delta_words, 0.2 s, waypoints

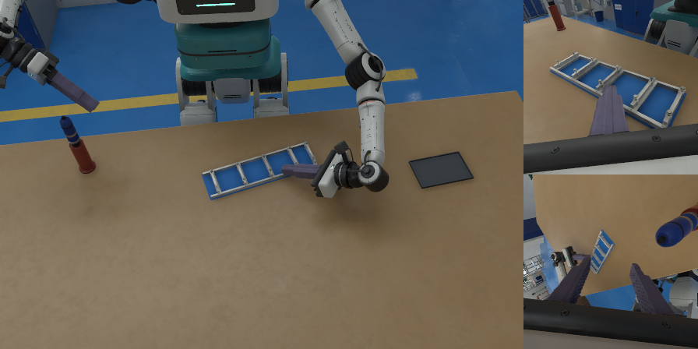R -479 922 969, 72 66 -23, -43 68 59, 69. L 14 1129 905, -80 40 44, 48 0 88, 0. Base. Camera 1920, -4 78 62, 100 5 0

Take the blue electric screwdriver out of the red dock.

R left 33 down 3 tipaway 12 cw 11 tipright 1 close 5 L down 1 tipaway 0 open 1 B500500500
